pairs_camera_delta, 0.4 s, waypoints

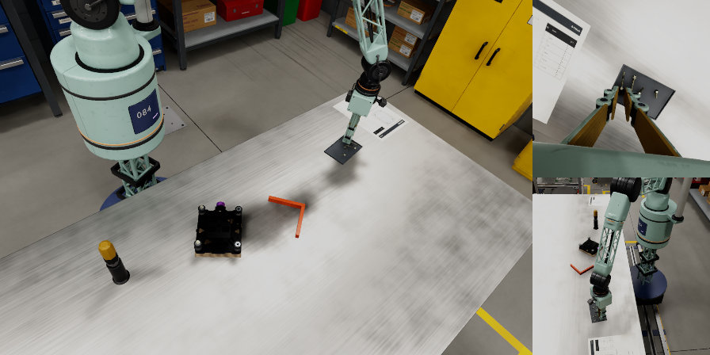R 344 -171 1468, -10 64 76, -41 67 -61, 15. Base. Camera 1011, 9 -64 -76

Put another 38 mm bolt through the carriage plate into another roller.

position x=-1 y=+4 z=+5 rotation rx=+0.0 ry=+0.1 rz=-0.1 | base forward=+0 left=+0 turn_left=+0.0
